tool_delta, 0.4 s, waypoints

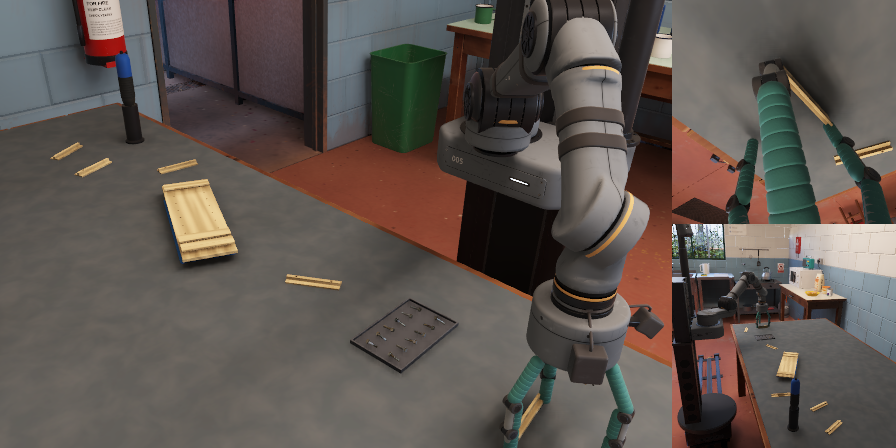R 274 597 541, 2 100 -2, -79 3 61, 110. Base. Camera 612, 1 49 87, 100 -1 0

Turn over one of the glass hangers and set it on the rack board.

R499496507500500500498
